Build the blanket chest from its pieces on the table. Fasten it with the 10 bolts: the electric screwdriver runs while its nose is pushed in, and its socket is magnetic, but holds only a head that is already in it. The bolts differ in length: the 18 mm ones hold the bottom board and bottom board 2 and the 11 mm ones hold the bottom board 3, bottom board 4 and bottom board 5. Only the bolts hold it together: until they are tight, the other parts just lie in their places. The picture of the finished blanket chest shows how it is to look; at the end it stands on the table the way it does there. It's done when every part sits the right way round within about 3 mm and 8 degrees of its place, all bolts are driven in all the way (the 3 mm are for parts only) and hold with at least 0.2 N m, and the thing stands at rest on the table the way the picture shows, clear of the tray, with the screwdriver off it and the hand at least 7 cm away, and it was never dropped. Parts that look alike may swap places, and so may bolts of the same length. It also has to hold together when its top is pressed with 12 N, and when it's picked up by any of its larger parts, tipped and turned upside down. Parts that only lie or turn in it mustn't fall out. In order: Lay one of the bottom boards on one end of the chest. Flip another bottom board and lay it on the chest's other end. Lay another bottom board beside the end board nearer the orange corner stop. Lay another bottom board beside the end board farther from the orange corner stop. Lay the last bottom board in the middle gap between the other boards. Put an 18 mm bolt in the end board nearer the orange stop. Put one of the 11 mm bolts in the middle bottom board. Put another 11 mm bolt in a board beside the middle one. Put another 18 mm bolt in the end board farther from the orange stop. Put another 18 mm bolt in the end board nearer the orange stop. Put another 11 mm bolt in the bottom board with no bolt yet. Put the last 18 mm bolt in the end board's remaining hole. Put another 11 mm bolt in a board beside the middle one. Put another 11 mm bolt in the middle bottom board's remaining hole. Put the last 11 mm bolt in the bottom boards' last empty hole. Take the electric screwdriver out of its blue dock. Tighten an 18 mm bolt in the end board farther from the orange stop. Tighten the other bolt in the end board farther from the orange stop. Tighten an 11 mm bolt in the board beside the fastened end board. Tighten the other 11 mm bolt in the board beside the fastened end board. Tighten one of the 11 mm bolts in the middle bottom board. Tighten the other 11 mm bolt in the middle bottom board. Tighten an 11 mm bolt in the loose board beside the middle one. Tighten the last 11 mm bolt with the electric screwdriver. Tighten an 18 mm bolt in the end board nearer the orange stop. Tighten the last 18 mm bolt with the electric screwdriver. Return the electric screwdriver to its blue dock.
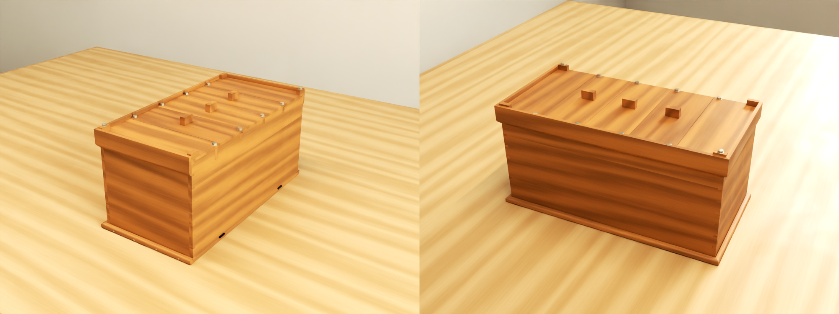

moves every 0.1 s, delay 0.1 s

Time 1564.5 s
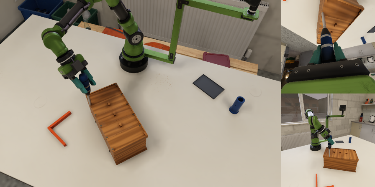C555 R450679383549579464558500581038e465624469

R517506500501500516500
R518507500501500516500
R516508500501500515500
R513508500501500513500
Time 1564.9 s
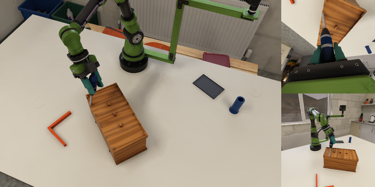C555 R458681383530589464557513581038e476621472

R509505500501500510500
R505501500501500506500
R500497500501500501500
R497490500500500498500
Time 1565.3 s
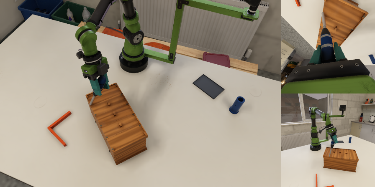C555 R462683382516592465554521581038e482619474

R499488501500500497500
R505491500
R514494500500500499500
R525496502500500499500
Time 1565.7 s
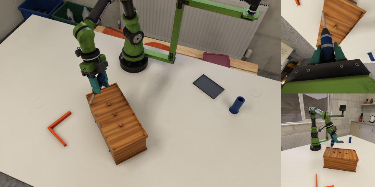C555 R462680383519592465555519581038e481619474

R535497504500500498500
R544499505500500497500
R549500505500500497500
R550500505500500497500
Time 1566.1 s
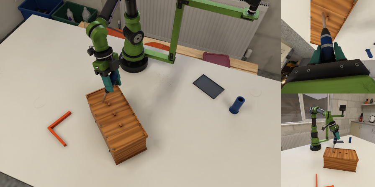C555 R477679384522591465556518581038e488619478

R551500505500500496500
R551500505500500496500
R551501504500500497500
R551501505500500497500
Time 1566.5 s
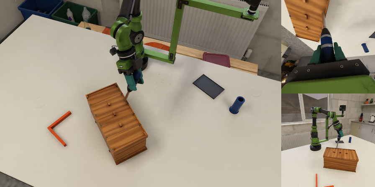C555 R500679386526590465557515581038e495618483

R551501505500500497500
R551500505500499497500
R552500506500499496500
R551500505500500496500e504500499
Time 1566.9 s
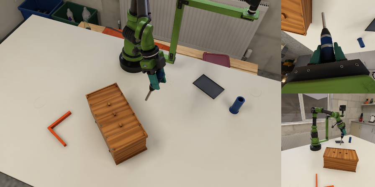C555 R523680389530589465557512581038e498619485

R550501504500500497500
R550501504499500497500
R551501505500500496500
R550500505500500496500
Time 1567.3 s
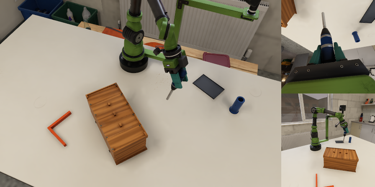C555 R545681391535587465558510581038e497619483

R551499504499500496500
R552500504499500497500
R551501504500500497500
R551501504500500496500
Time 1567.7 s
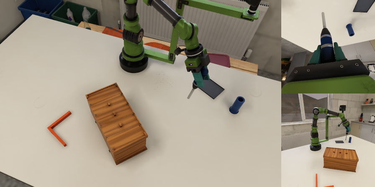C555 R568681393539585464558507581038e489620466

R550501504500500496500
R550501504500500497500
R550501503500500497500
R550501503500501496500
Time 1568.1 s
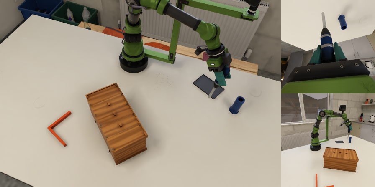C555 R591682396544583465558504581038e498625453

R549501504500501496500
R549502505499500497500
R545503504499500497500
R537504502500500497500
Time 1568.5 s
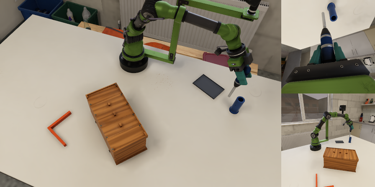C555 R613683398548580465559501581038e513633446

R526504501
R515504500500500499500
R507503499
hold
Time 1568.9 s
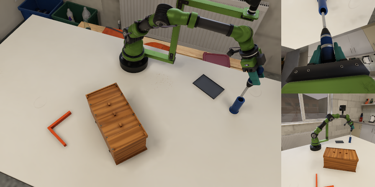C555 R626685399550579465559499581038e523639444

hold
hold
hold
R500499500
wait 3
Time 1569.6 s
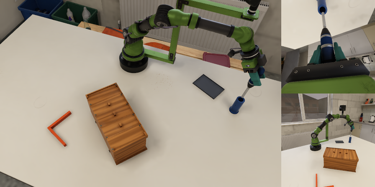C555 R626686399550579465558499581038e524639443

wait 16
R500500500
R500502500
R500507500
R500513500
R500519500
R500523500
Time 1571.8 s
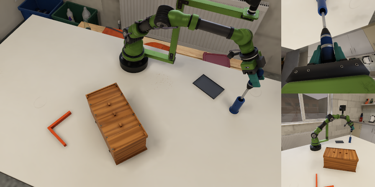C555 R627689399550579465558499581038e524639443

R500527500
R500528501
R500527501e502506494
R500524500
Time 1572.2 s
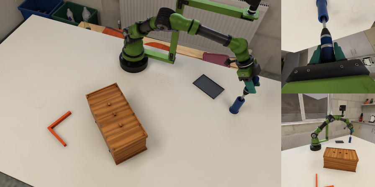C555 R627701399550579465558499581038e525641441

R499519500
R499512501
R500505500
R500502500
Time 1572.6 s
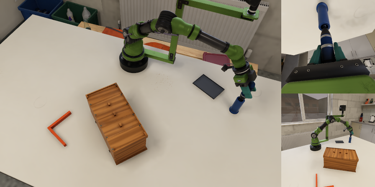C555 R627710399550579465558499581038e526643440

hold
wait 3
R500500500
R500501500
R499503500
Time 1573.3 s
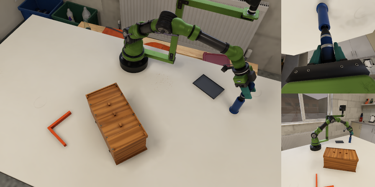C555 R627710399550579465558499581038e526643440

R499504500
R499505500
R500505500
R500504500
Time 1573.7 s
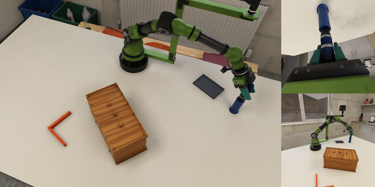C555 R626712399550579465558499581038e526644439

R500504501
R500504501
R500504500
hold
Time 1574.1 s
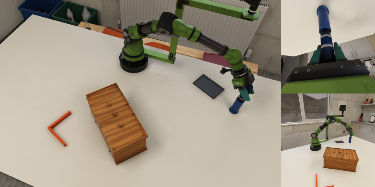C555 R626714399550579465558499581038e527644439

R500499500
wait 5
R500499500500500500520
R500500500
hold
hold
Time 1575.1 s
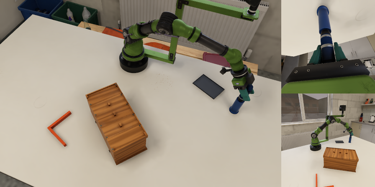C555 R626714399550579465558499581047e527644439

hold
R498498501
R495493503
R491486507
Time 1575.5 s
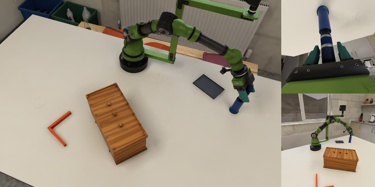C555 R626714399550579465558499581058e526644439

R487479510
R484474512
R482473512
R485478511
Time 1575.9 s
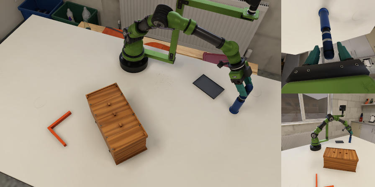C555 R621705403550579465558499581058e520637443

R490485507500500500500
R495492504
R498497502
hold
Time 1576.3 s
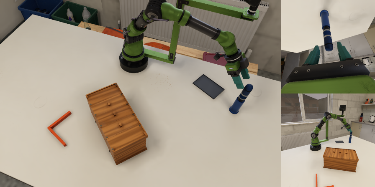C555 R616698407551579465558499581058e515632447

hold
hold
hold
hold
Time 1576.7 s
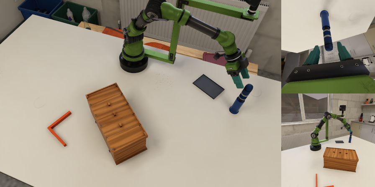C555 R616698407550579465558499581058e515632447

hold
hold
hold
hold
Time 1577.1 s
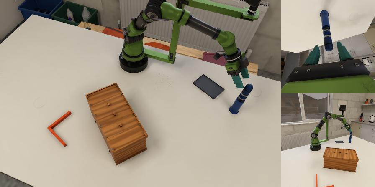C555 R616698407550579465558499581058e515632447

done
